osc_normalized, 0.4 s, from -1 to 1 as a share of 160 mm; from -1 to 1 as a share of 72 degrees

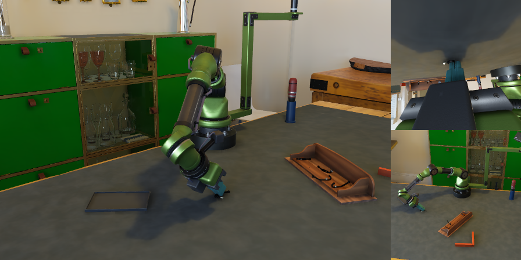R 312 -292 19, -9 70 -71, -99 -13 0, 1. Camera 920 -933 443, -71 65 -29, 68 74 0

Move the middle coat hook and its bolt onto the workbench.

[-0.071, -0.006, 0.020, 0.000, 0.000, 0.000, 1.00]
